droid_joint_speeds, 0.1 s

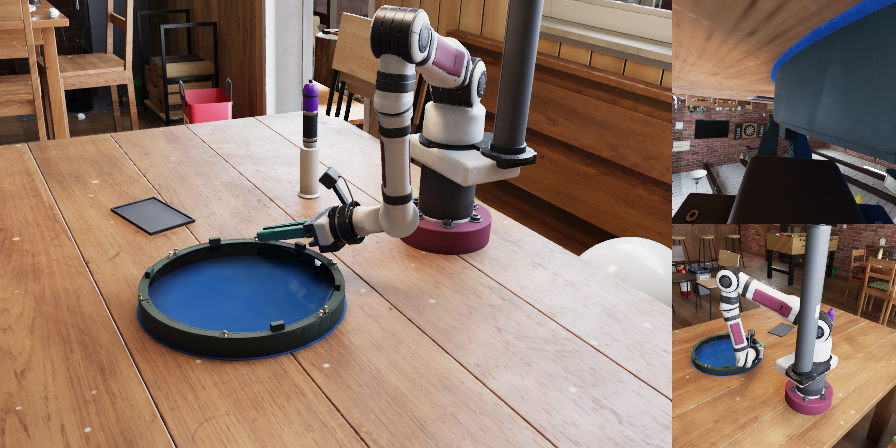R joints -35 61 132 -120 85 -10, 333 -46 48, 56 -76 -33, 80 59 0, 11. Camera 787 1018 585, -44 -80 -41, -88 47 3

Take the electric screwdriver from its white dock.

[0.00, -0.08, 0.05, 0.01, 0.00, -0.03, 0.86]
